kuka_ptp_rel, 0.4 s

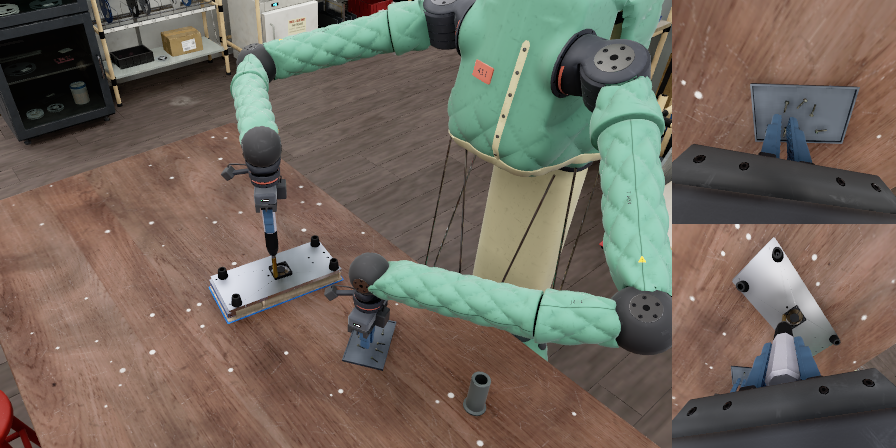R joints 70 42 -77 108 -104 94 -82, 734 -147 222, -1 0 -100, -56 -83 0, 29. L joints 60 43 -85 108 -116 82 1, 675 149 37, 0 0 -100, -91 -42 0, 10. Torso joints 754. Base. Camera 1261 790 1061, -48 -62 -62, -79 61 0

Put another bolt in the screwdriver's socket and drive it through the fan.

R: PTP_REL {A1 0.26, A2 -0.06, A3 -0.21, A4 0.41, A5 -0.65, A6 0.29, A7 0.44}
R: GRIP(18.9)
L: PTP_REL {A1 0.11, A2 0.27, A3 0.22, A4 0.56, A5 0.02, A6 -0.05, A7 0.18}
L: GRIP(53.0)
